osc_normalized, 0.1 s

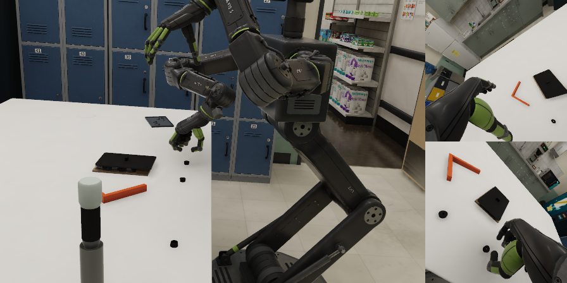R 341 7 40, -2 -7 -100, 99 -17 -1, 15, tips 17 26 106, 17 68 108, 6 43 74, -10 40 66, -21 39 60. L 423 231 368, 0 0 -100, -100 0 0, 96, tips 15 12 123, 21 -106 124, 4 -106 125, -13 -107 122, -28 -104 102. Base. Camera 553 1269 507, -22 -92 -31, -98 21 7

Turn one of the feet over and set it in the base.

[-0.001, -0.006, -0.014, -0.106, 0.006, 0.101, 0.69, 0.000, 0.000, 0.000, 0.000, 0.000, 0.000, 0.000, 0.000, 0.000, 0.000, 0.000, 0.000, 0.000, 0.000, 0.000, 0.000, 0.002, -0.001, 0.000, 0.000, 0.000, -1.00, 0.000, 0.000, 0.000, 0.000, 0.000, 0.000, 0.000, 0.000, 0.000, 0.000, 0.000, 0.000, 0.000, 0.000, 0.000, 0.000, 0.000, 0.000]
